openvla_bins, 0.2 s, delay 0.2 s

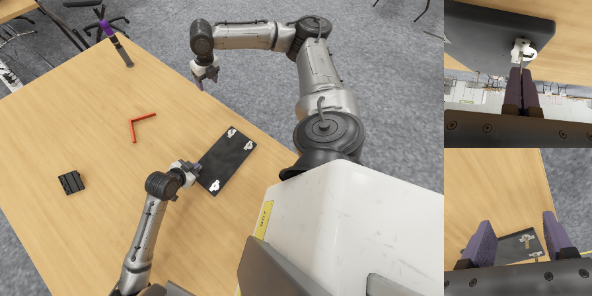R -63 -273 616, 0 36 93, 80 -56 22, 60. L -108 79 600, 41 -19 89, -76 -61 22, 0. Base. Head -67 68. Camera 1410, 0 -37 -93

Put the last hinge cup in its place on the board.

128 128 128 128 128 128 163 128 128 129 121 124 130 1 128 128 128 128 128
